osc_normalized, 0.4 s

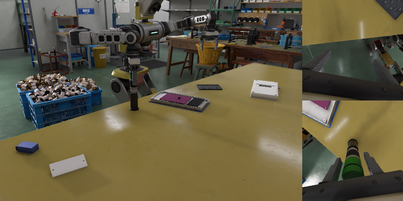R 267 -443 151, 0 0 -100, 71 -70 0, 58. L 364 341 212, 0 0 -100, -57 -82 0, 110. Base. Camera 955 -1370 490, -50 79 -36, 85 53 0

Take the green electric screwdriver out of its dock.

[0.002, -0.002, 0.003, -0.003, -0.002, 0.002, 0.51, 0.002, -0.003, -0.003, 0.000, 0.001, -0.014, -1.00, 0.000, 0.000, 0.000]
